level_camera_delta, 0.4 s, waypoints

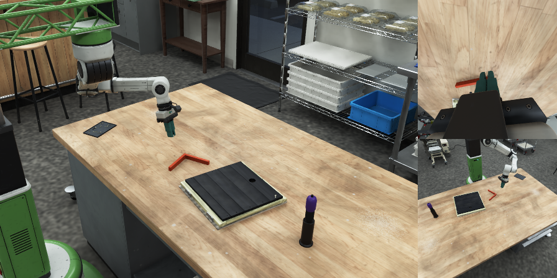R -180 986 1797, 17 98 -13, 55 2 84, 6. Base. Camera 1077, 0 49 87, 100 1 0

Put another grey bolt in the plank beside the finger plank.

R618500400485515476494
